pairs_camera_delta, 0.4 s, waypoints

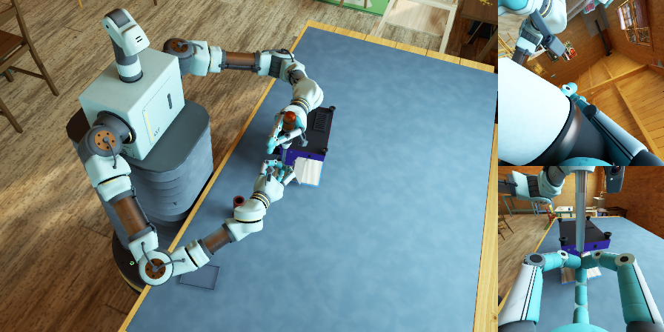R 108 1 1327, 47 -62 63, 73 67 12, 0, tips 0 -9 131, 7 4 131, -7 4 130. L 72 -54 1145, -45 69 -56, 89 37 -27, 21, tips 0 -17 142, 10 -10 154, -21 -12 157. Base. Camera 2034, 1 -61 -79

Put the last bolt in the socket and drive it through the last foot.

R: position x=-2 y=-4 z=-2 rotation rx=+0.0 ry=-0.1 rz=+0.1 thumb thumb_x=+0 thumb_y=+2 thumb_z=-1 index index_x=-3 index_y=-1 index_z=-2 middle middle_x=+2 middle_y=-1 middle_z=-1 | L: position x=+0 y=+0 z=+0 rotation rx=+0.4 ry=+0.2 rz=-0.1 grip=+11 thumb thumb_x=+1 thumb_y=-28 thumb_z=-26 index index_x=+1 index_y=+12 index_z=-1 middle middle_x=+5 middle_y=+18 middle_z=-3 | base forward=+0 left=+0 turn_left=+0.0
